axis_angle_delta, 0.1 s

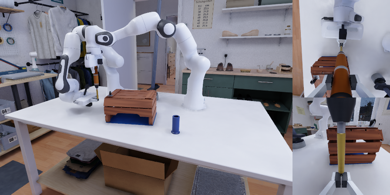R 419 -270 93, -17 98 -4, 99 17 0, 2. L 418 -260 300, 1 -1 -100, -97 -23 0, 31. Camera 1372 523 468, -88 -38 -29, -39 92 -1

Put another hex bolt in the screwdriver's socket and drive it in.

right position: 0.0 0.0 0.1; rotation: 0.81 0.01 0.58 0.1; gripper: 0.8
left position: 0.0 0.0 0.0; rotation: 0.97 0.16 -0.18 0.5; gripper: 0.0
